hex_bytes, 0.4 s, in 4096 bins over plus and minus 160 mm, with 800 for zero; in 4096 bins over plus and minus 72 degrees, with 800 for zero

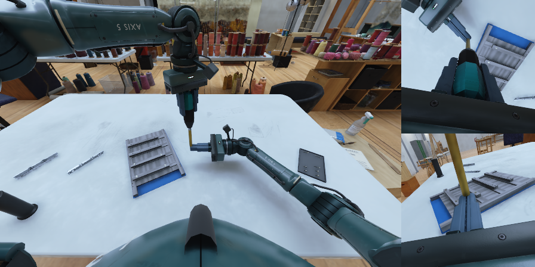R -31 408 368, -100 2 -1, -1 0 100, 1. L -39 228 368, 0 100 -1, -82 0 -57, 33. Base. Head 0 42. Camera 490, 0 67 74, 100 0 0

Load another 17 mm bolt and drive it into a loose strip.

800800800800800800EC1800800800800800800FF6800800800800800
